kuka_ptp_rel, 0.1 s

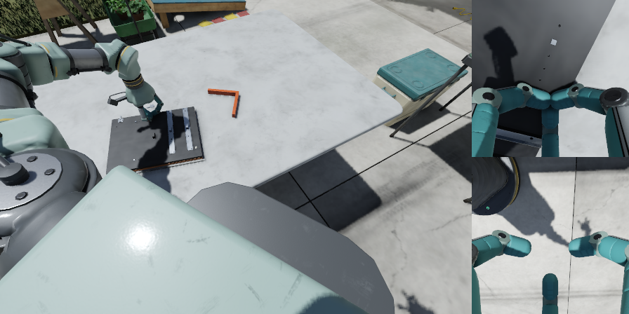R joints 133 66 -126 122 -106 102 -98, 384 -344 1029, 0 0 -100, 43 -90 0, 43, tips 0 -30 133, 26 15 133, -25 14 133. L joints 74 78 -101 80 -110 75 74, 392 586 783, -1 -1 -100, -4 100 0, 0, tips 0 9 132, 7 -4 133, -7 -4 133. Torso joints 353. Base. Head 30 59. Camera 84 35 1373, 45 26 -85, 50 -87 0

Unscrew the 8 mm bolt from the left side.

R: GRIP(43.5)
L: PTP_REL {A1 -0.57, A2 -0.07, A3 0.77, A4 -0.03, A5 -0.43, A6 0.40, A7 8.64}
L: GRIP(0.0)
